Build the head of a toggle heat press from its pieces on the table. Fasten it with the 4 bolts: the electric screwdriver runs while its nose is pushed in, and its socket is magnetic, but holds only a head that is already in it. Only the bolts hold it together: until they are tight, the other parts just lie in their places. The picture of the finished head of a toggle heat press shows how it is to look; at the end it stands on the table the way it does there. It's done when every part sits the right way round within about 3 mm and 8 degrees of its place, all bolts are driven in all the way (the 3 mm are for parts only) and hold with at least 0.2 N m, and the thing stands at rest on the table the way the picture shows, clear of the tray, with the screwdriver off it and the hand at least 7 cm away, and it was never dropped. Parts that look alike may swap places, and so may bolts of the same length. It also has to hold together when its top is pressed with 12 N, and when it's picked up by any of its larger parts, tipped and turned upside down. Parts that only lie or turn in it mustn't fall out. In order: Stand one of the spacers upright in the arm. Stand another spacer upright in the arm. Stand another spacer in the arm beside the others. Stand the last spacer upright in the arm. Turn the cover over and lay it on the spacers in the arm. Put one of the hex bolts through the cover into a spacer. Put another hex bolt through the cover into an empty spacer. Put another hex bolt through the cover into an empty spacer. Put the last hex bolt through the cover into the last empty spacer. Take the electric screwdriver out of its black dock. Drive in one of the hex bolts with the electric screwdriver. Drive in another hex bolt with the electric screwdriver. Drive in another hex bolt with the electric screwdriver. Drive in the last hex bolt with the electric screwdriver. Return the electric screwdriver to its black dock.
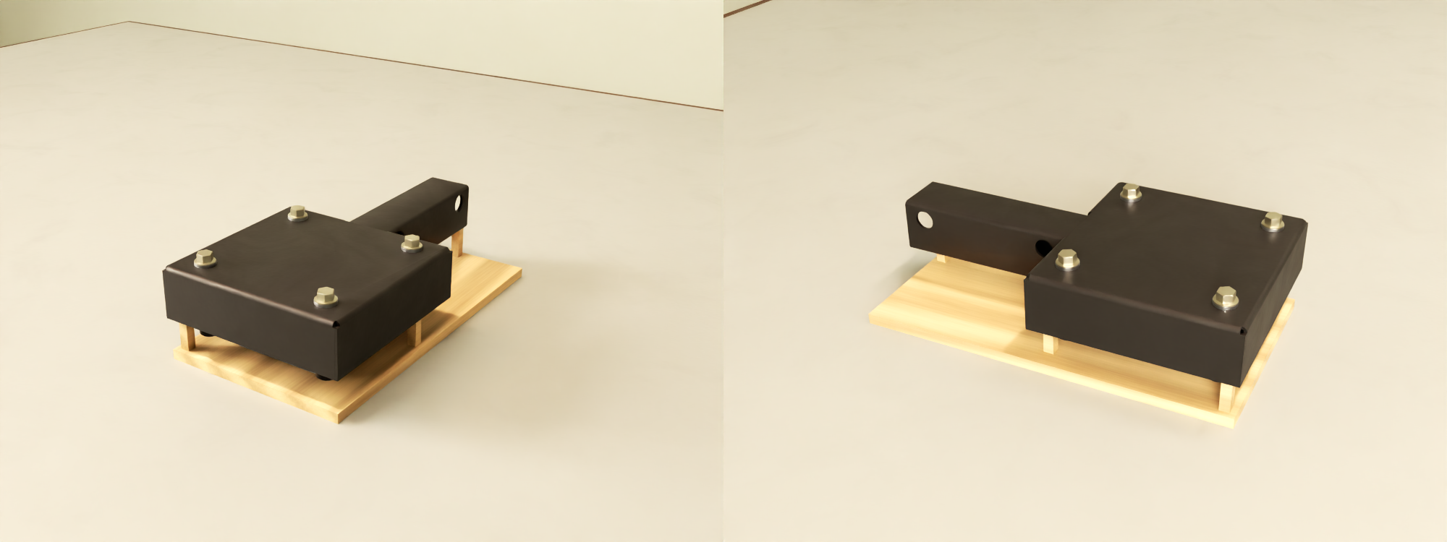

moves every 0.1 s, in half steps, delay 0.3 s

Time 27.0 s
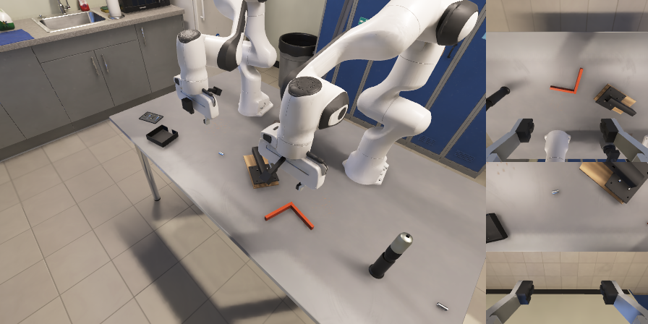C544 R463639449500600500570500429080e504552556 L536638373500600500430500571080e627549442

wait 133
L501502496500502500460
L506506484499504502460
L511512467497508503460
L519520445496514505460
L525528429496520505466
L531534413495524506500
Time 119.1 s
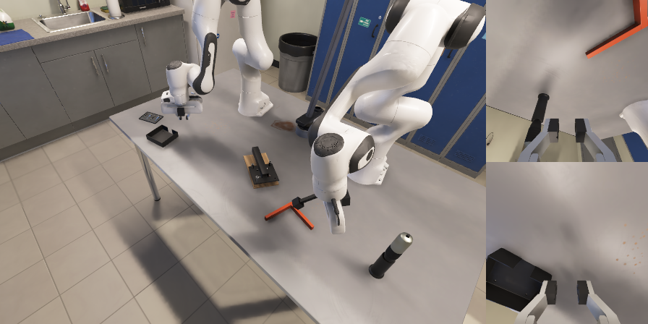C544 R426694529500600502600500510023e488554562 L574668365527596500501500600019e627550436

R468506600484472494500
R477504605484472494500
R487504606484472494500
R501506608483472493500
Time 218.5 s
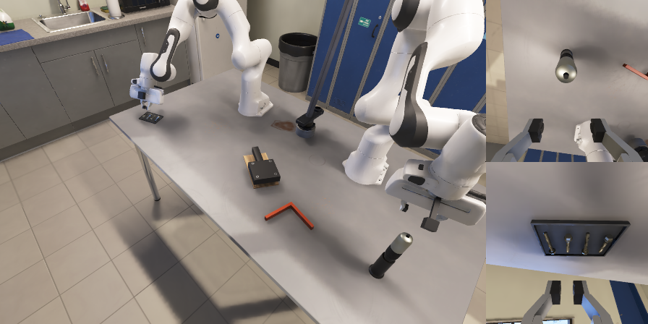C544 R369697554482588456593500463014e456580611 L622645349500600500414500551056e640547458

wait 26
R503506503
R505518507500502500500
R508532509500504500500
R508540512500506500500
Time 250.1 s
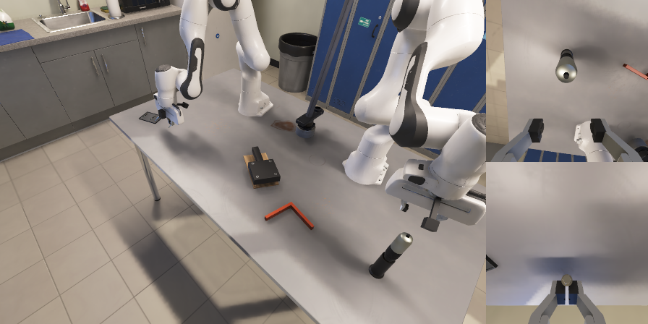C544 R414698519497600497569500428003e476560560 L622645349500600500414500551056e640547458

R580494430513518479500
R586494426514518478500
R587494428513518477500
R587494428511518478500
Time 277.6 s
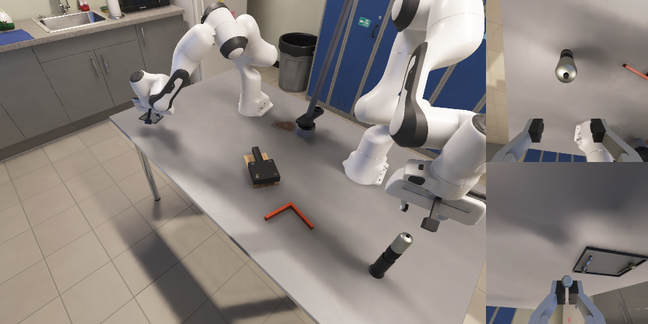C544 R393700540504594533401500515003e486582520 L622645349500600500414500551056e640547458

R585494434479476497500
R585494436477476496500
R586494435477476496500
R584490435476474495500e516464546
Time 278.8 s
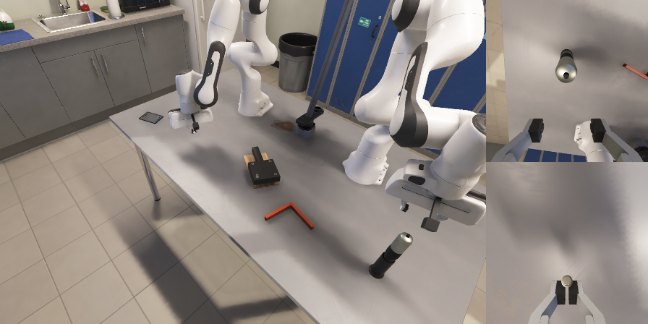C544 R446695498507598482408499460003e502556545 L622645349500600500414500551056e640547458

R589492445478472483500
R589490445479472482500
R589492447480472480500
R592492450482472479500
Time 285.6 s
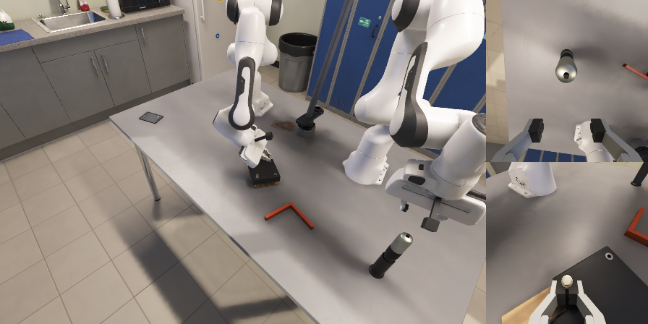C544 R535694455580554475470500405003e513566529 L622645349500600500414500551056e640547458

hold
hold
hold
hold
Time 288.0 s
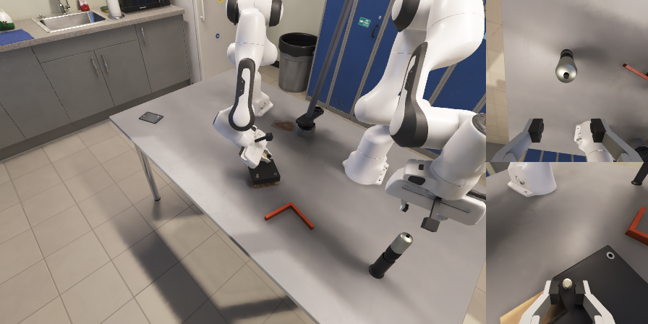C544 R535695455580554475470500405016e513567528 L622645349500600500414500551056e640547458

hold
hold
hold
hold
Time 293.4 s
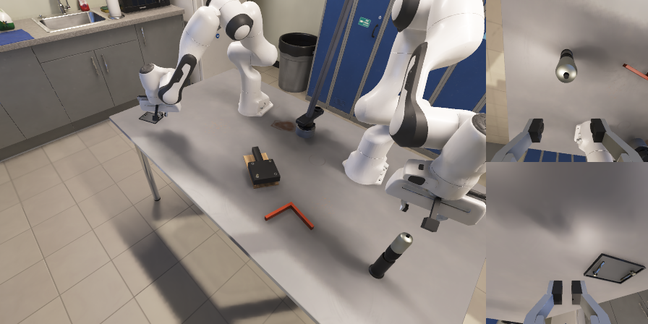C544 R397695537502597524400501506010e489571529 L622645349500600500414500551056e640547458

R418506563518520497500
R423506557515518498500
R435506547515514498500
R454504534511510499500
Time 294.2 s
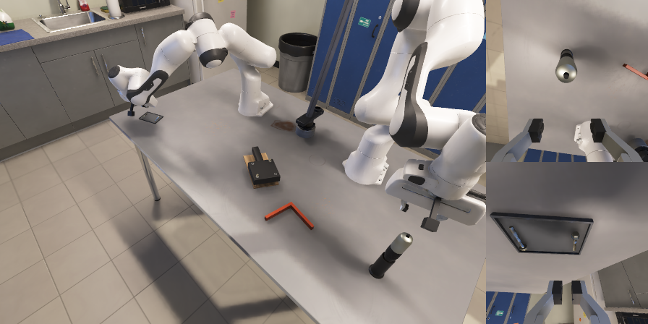C544 R367697560515588544405500532010e465595525 L622645349500600500414500551056e640547458

hold
hold
hold
R500500500
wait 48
R498504499
R495514496500498500500
R495526493500496500500
R492540491500494500500
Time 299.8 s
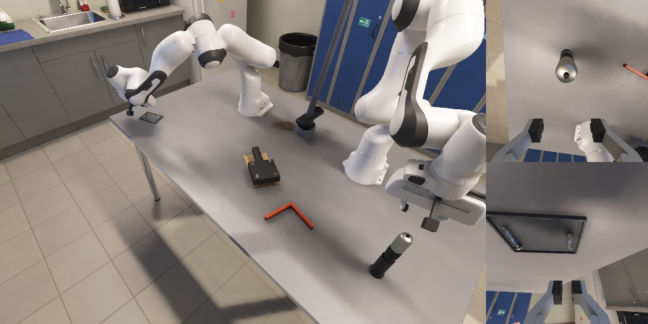C544 R366697561516588544406500533010e464596526 L622645349500600500414500551056e640547458

R489546491500494500500
R494540495500496500500
R497524497
R498512499
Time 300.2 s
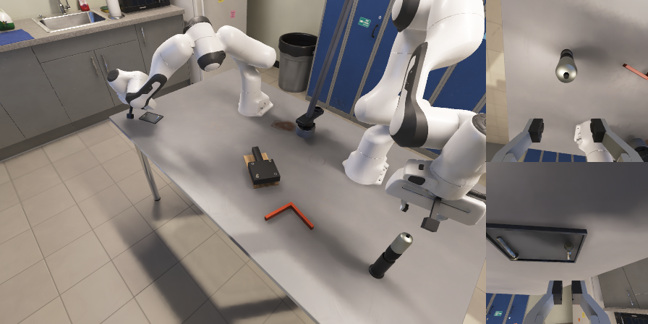C544 R365702559514588545405500530010e462600525 L622645349500600500414500551056e640547458

hold
R502502501
R503502500
R501502498
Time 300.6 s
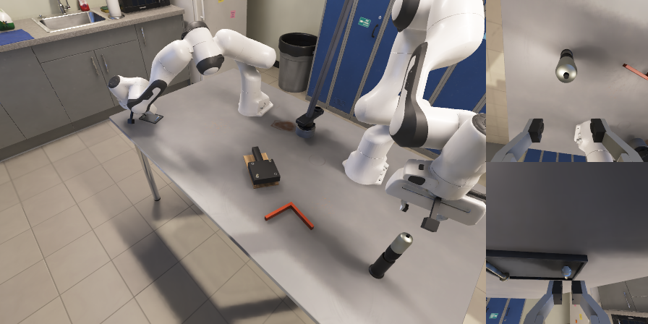C544 R364708558514588545404500529010e460603525 L622645349500600500414500551056e640547458

hold
hold
hold
hold
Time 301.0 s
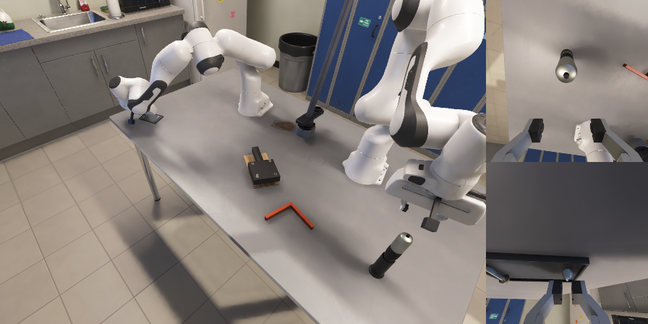C544 R364709558514588545404500529010e460603525 L622645349500600500414500551056e640547458

hold
R502504501
R502506501
hold
R500502500
R501502498
R504504498
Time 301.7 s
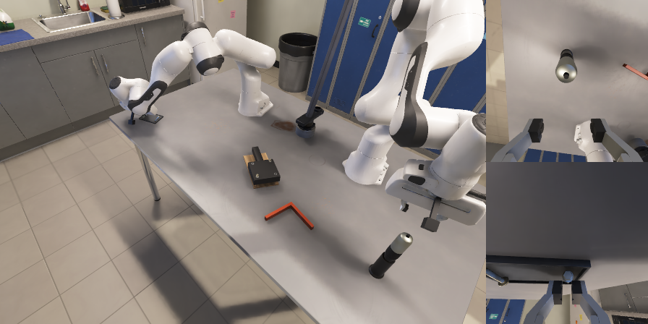C544 R364709559514588545404500529010e460604525 L622645349500600500414500551056e640547458

R506502500
R506502500
hold
R501502498
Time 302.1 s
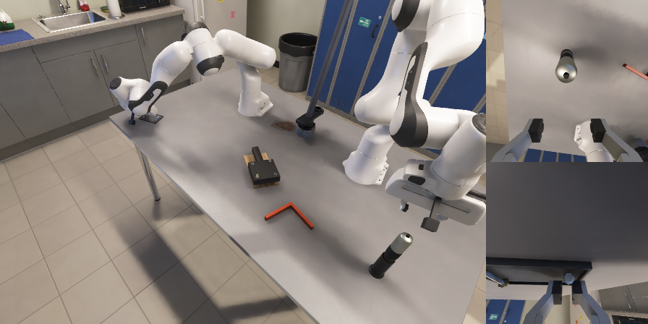C544 R365710558513588545404500529011e460604525 L622645349500600500414500551056e640547458

R501502498
R500504500500500500489
hold
hold
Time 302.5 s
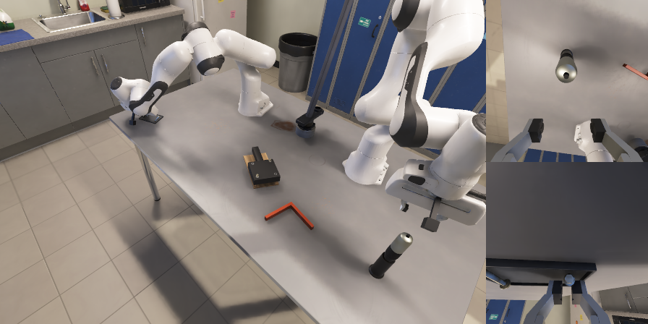C544 R365710558514588545404500529010e461604525 L622645349500600500414500551056e640547458

hold
hold
hold
hold
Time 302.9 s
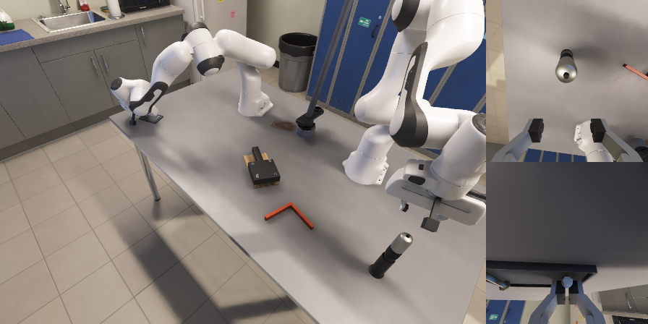C544 R365711558513588545404500529003e461604525 L622645349500600500414500551056e640547458

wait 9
R501498498
R501486498
R501470496500498500500
R509454489496496502500
R524450479493492502500
R550464461486484504500
R576484444479476503500
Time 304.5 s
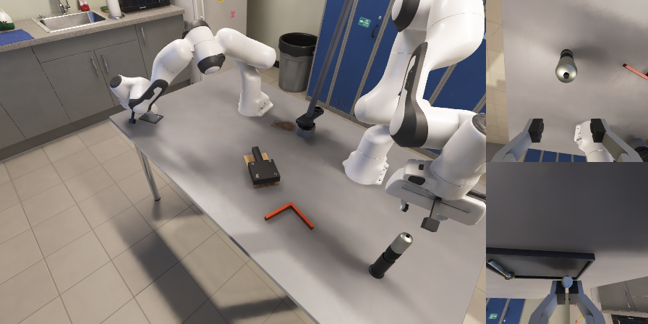C544 R366706558513588545404500528003e462602525 L622645349500600500414500551056e640547458

R589494435476474503500
R588494433475474502500
R586494432473474500500
R585492434473474500500
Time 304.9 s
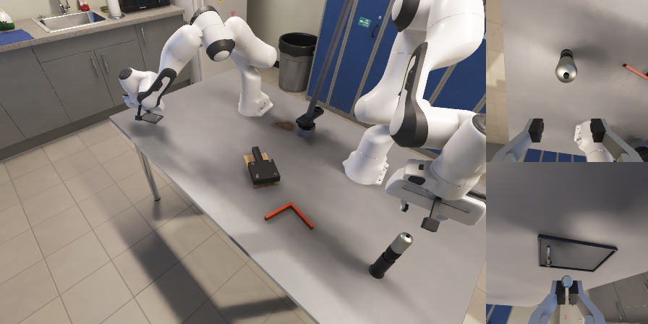C544 R378700549505594534401500514003e472588524 L622645349500600500414500551056e640547458

R586494432474474499500e542444537
R589496432474474496500
R589498432474472493500
R586496432474474493500
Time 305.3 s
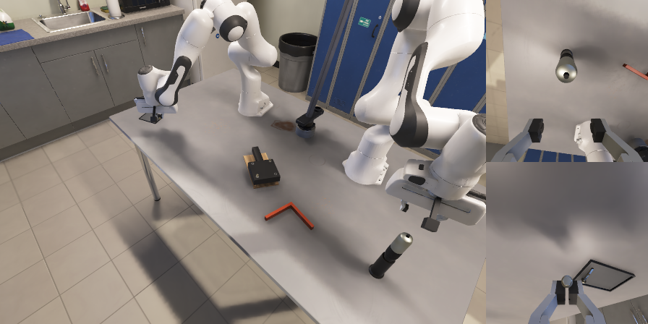C544 R396699534498599516400499495003e483573530 L622645349500600500414500551056e640547458

R588492433475474492500
R588490433475474492500
R586490435475474492500
R589492435475474489500
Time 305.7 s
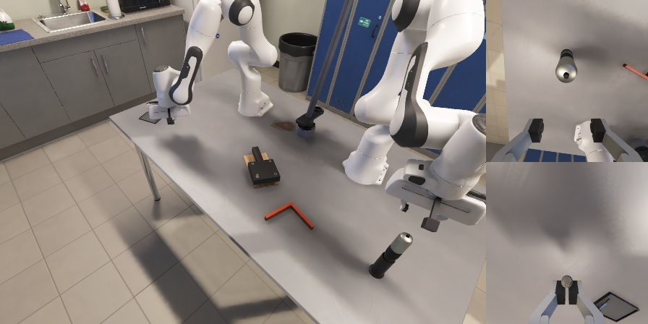C544 R415698520500600497403499475003e489563539 L622645349500600500414500551056e640547458

R588492433477474487500
R585494434478474486500
R585494431478474483500
R586494432478474483500
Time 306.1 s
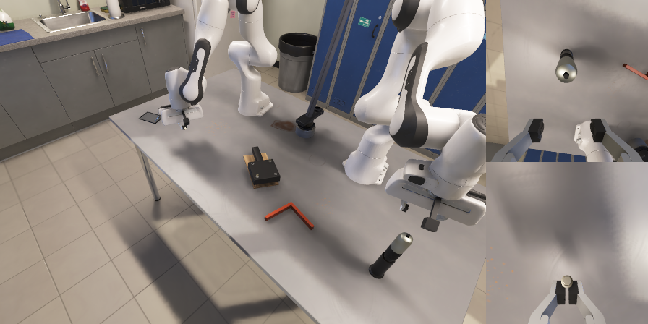C544 R434696506508598480410499456003e493558547 L622645349500600500414500551056e640547458

R588494433479472482500
R591492433479472482500
R592490432480472480500
R591490433480474480500
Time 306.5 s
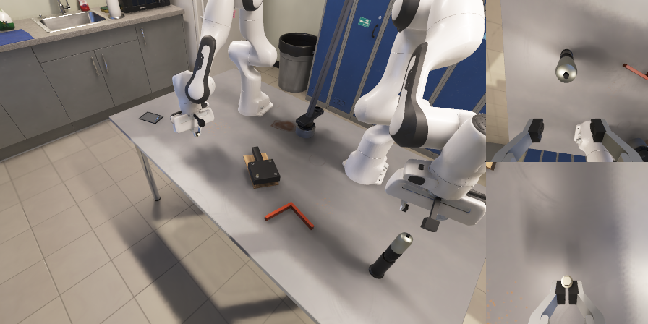C544 R453695492523592469420499440003e496556549 L622645349500600500414500551056e640547458

R589492435482472479500
R589492435483472477500
R589492437484472476500e508516467
R589492437484472476500
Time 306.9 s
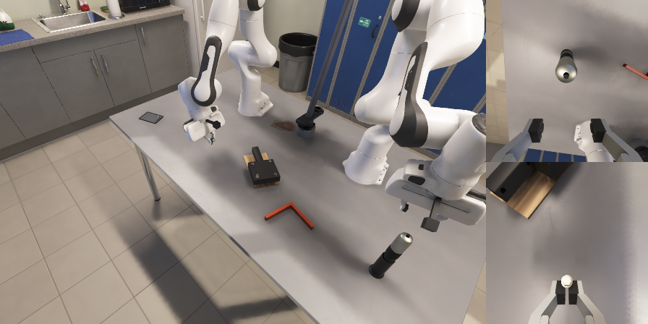C544 R472693478541583463434499425003e498556547 L622645349500600500414500551056e640547458

R592494437486472474500
R592494437486474474500
R584494443490476475500
R572494451490478478500
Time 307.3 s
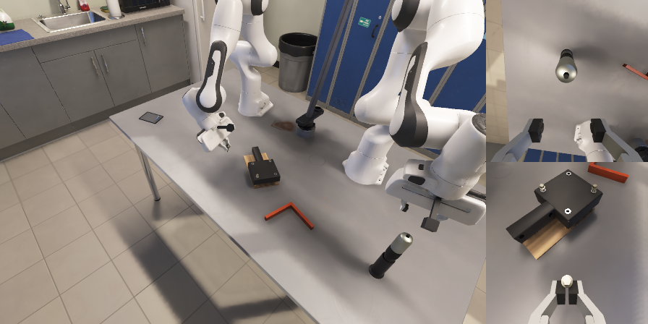C544 R491691465562571465451500413003e500559541 L622645349500600500414500551056e640547458

R553496464493484483500
R534498477496490489500
R513498488498494493500
hold
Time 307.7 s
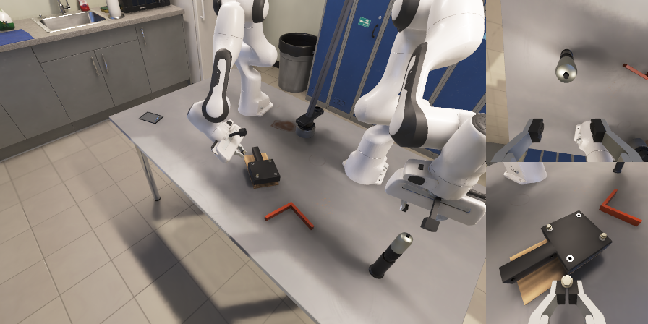C544 R508690454577557473467499405003e500564533 L622645349500600500414500551056e640547458

hold
hold
R500500500
hold
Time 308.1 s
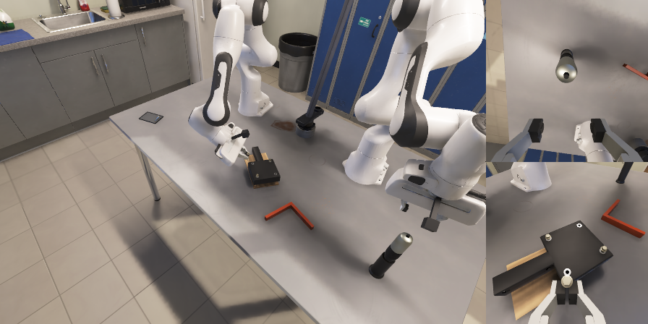C544 R511689452581554475471499404003e499566530 L622645349500600500414500551056e640547458

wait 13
R503502500
R514504496
R524506491
R525510490
R519512493
R511508496
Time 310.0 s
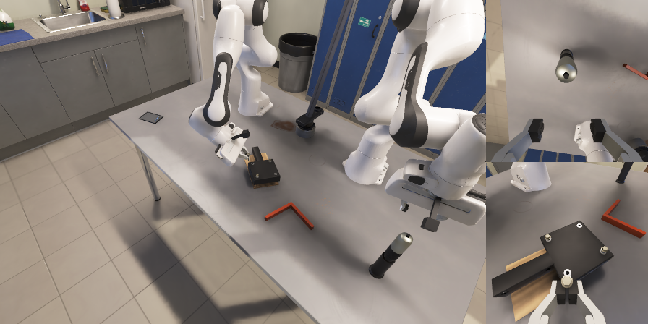C544 R512690452581554475471499404003e499567530 L622645349500600500414500551056e640547458

R504504498
hold
hold
hold
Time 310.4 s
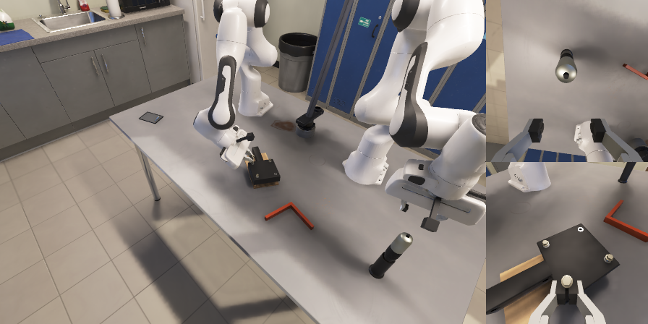C544 R516692450581554475471500404003e500568528 L622645349500600500414500551056e640547458

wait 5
R500502500
R500504500
R500506500
hold
R500504500
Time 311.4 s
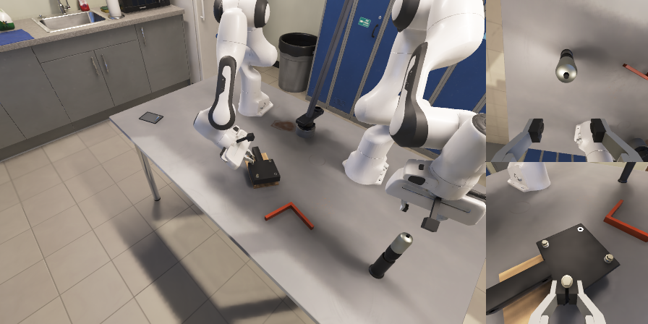C544 R516692450581554475471499404003e500568528 L622645349500600500414500551056e640547458

R500506500
R500500500
hold
hold
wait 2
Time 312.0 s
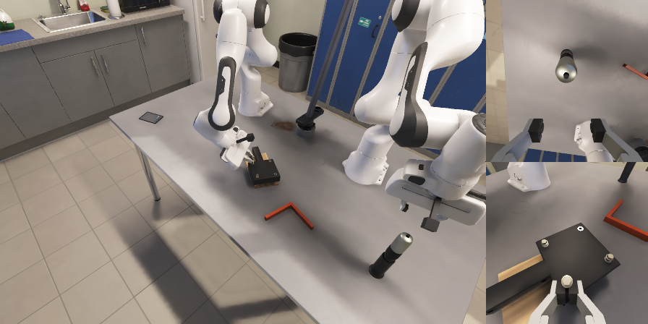C544 R516692450581553475471499404003e500568528 L622645349500600500414500551056e640547458

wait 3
R499498502
R500498500
R501500498
R501502498
R502502501
R500500503
hold
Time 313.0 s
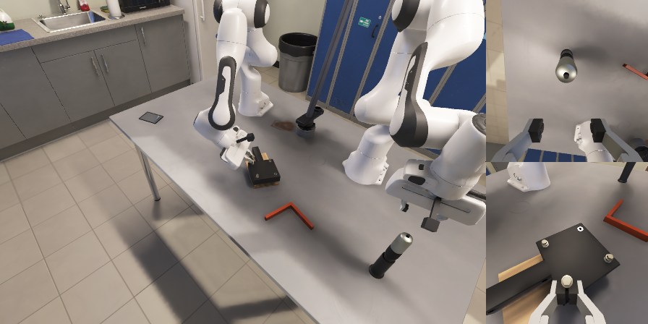C544 R516692450581554475471499404003e500568528 L622645349500600500414500551056e640547458

R497502500
hold
R497502500
hold
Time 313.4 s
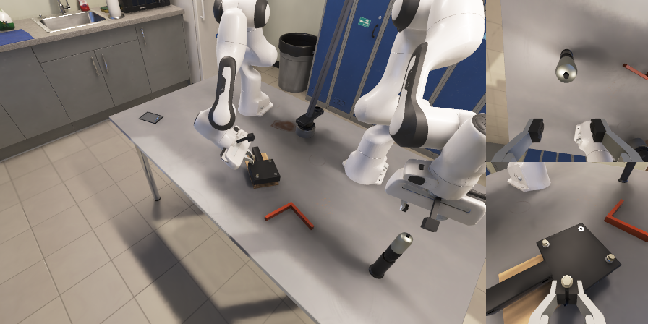C544 R516692450581554475471499404003e500568528 L622645349500600500414500551056e640547458

R498502499
R500500497
hold
R503500500
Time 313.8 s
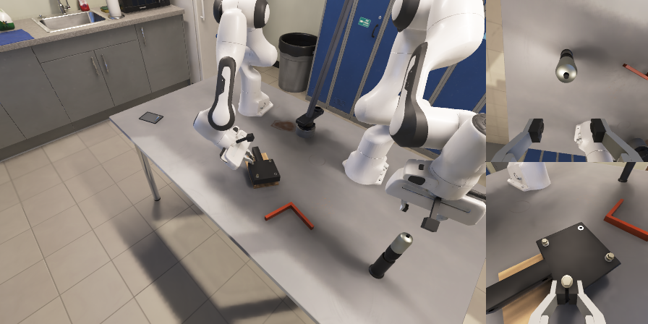C544 R516693450581554475471499404003e500568528 L622645349500600500414500551056e640547458

hold
R502500501
R499500502
R499502502
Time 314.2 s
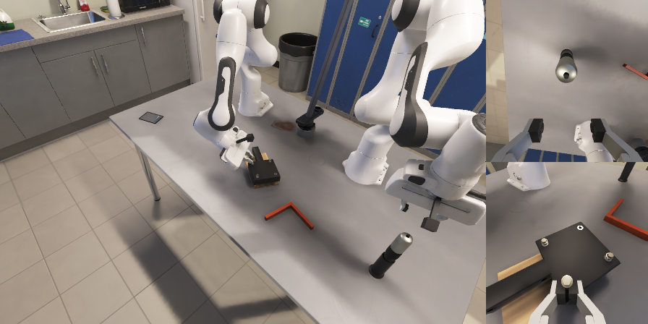C544 R516693450581554475471499404003e500569528 L622645349500600500414500551056e640547458

R500504500
hold
R500502500
R500502500
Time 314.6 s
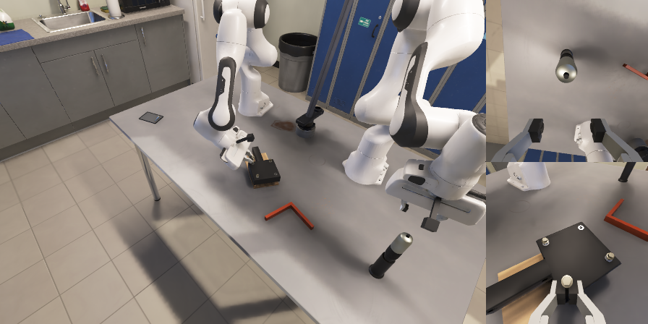C544 R516693450581554475471499404003e500569528 L622645349500600500414500551056e640547458

R500504500
R500504500
hold
R498502499
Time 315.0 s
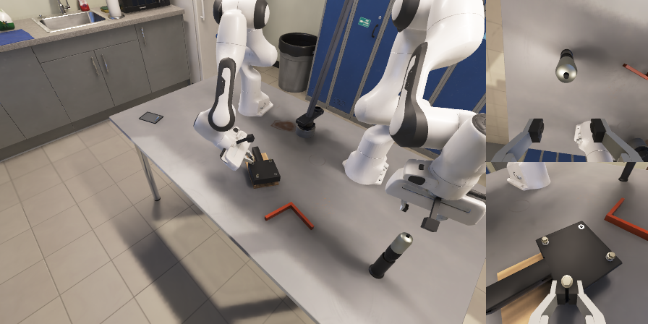C544 R516693450581554475471499404003e500569527 L622645349500600500414500551056e640547458

R498504499
R500506500
hold
R500504500
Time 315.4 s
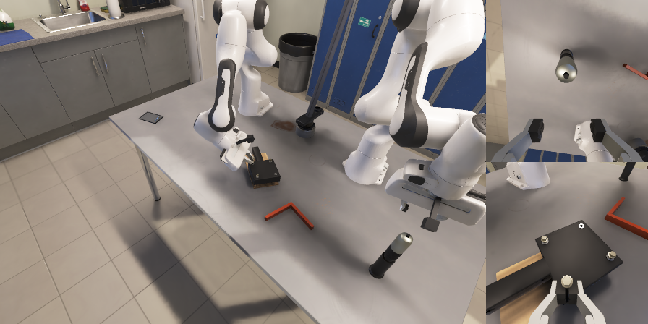C544 R516694450581554475471499404003e500569527 L622645349500600500414500551056e640547458

hold
hold
hold
hold
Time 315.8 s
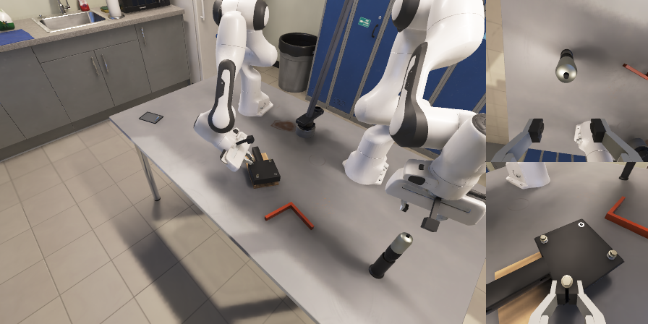C544 R516695450581554475471499404003e500570526 L622645349500600500414500551056e640547458

hold
R500500500500500500514
R500500500500500500513
hold
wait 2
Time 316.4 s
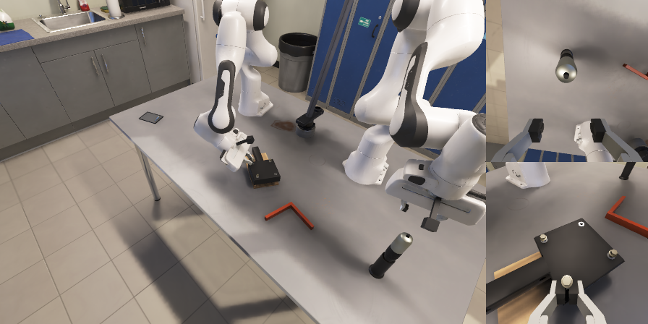C544 R516695450581554475471499404012e500570526 L622645349500600500414500551056e640547458

hold
hold
hold
hold
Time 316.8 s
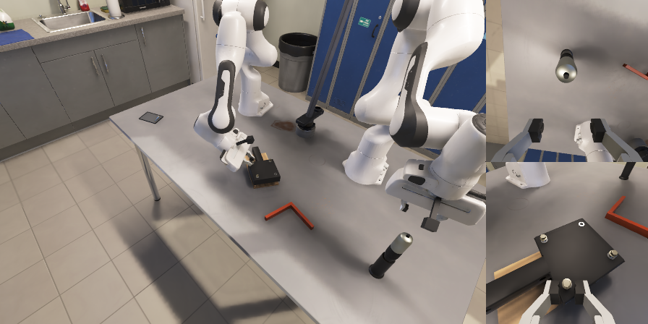C544 R516695450581554475471499404016e500570526 L622645349500600500414500551056e640547458

hold
hold
hold
hold
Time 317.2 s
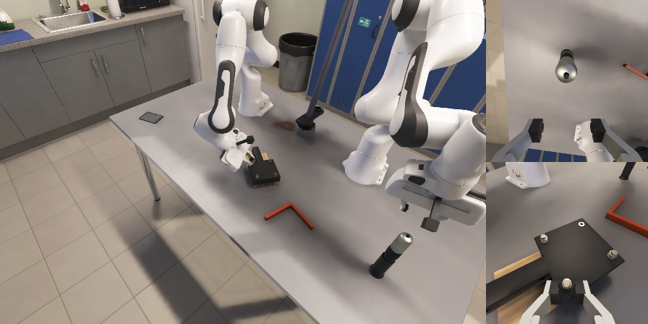C544 R516695450581554475471499404016e500570526 L622645349500600500414500551056e640547458

hold
hold
hold
hold
